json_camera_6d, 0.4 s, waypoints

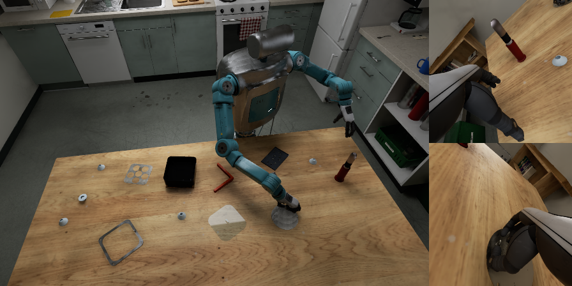R 359 327 1226, 3 67 74, 92 28 -28, 14, tips 17 26 107, 17 67 108, 6 43 74. L 711 -83 1390, 3 67 74, -30 -70 64, 96, tips 15 12 123, 21 -106 124, 4 -106 125. Base. Camera 1902, -3 -67 -75
{"right": {"position": [0.359, 0.327, 1.226], "rotation": [0.395, -0.691, 0.605, 0.918, 0.278, -0.283], "gripper": 0.014, "thumb": [0.017, 0.026, 0.107], "index": [0.017, 0.067, 0.108], "middle": [0.006, 0.043, 0.074]}, "left": {"position": [0.711, -0.083, 1.390], "rotation": [-0.954, 0.240, -0.179, -0.299, -0.704, 0.644], "gripper": 0.096, "thumb": [0.015, 0.012, 0.123], "index": [0.021, -0.106, 0.124], "middle": [0.004, -0.106, 0.125]}, "base": [0.000, 0.000, 0.000]}

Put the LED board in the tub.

{"right": {"position": [0.359, 0.330, 1.229], "rotation": [0.395, -0.692, 0.605, 0.918, 0.278, -0.283], "gripper": 0.004, "thumb": [0.017, 0.034, 0.104], "index": [0.018, 0.060, 0.105], "middle": [0.006, 0.043, 0.071]}, "left": {"position": [0.711, -0.083, 1.390], "rotation": [-0.954, 0.241, -0.179, -0.299, -0.704, 0.644], "gripper": 0.096, "thumb": [0.015, 0.012, 0.123], "index": [0.021, -0.106, 0.124], "middle": [0.004, -0.106, 0.125]}, "base": [0.000, 0.000, 0.000]}
